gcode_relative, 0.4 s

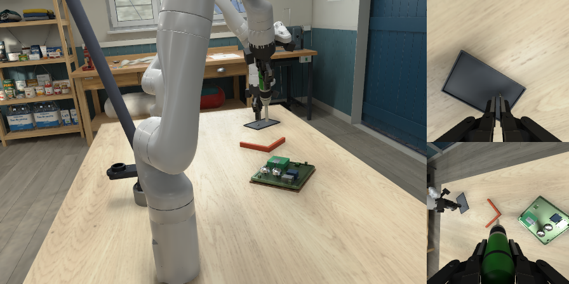R 387 110 1061, 18 44 -88, 4 -90 -44, 37. L 486 556 816, 0 0 -100, -50 -86 0, 6. Camera 71 -945 1265, 12 93 -34, 99 -16 -7

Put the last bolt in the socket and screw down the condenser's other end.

T1 G91 G1 X0.0 Y0.0 Z0.0 A0.0 B0.0 C0.0 S28.3
T2 G91 G1 X1.4 Y-1.8 Z0.2 A0.3 B0.0 C28.5 S8.0
